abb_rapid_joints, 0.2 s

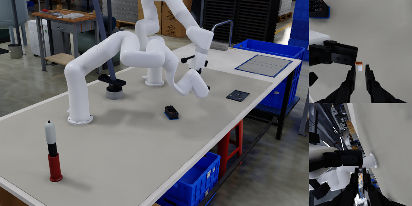R joints 22 55 25 85 64 74 -25, 370 224 120, -68 71 -17, -11 -32 -94, 9. L joints 16 -17 -18 153 17 52 -138, 369 281 124, -10 -32 -94, -82 56 -10, 22. Camera 1234 -1352 788, -52 75 -41, 82 58 2
T_ROB_R: MoveAbsJ [21.5,54.8,24.9,85.0,63.6,74.0,-24.9], vmax, fine, tool0;
T_ROB_R: g_MoveTo 8.9;
T_ROB_L: MoveAbsJ [15.7,-17.1,-17.6,152.6,17.2,51.6,-137.6], vmax, fine, tool0;
T_ROB_L: g_MoveTo 22.2;

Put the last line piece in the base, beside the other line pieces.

T_ROB_R: g_MoveTo 0.0;
T_ROB_L: MoveAbsJ [15.5,-17.5,-17.7,152.3,16.9,52.2,-137.4], vmax, fine, tool0;
